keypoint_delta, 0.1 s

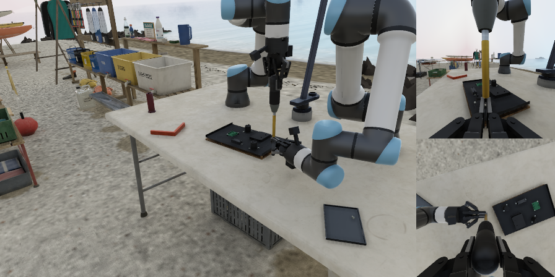R 216 272 1042, -1 100 -1, -39 0 92, 36. L 224 495 1026, -39 0 92, 92 0 39, 2. Camera 590, -2 41 91, 100 6 0

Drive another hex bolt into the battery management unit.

R499498503494500514506500486 L500500500504498502496498498
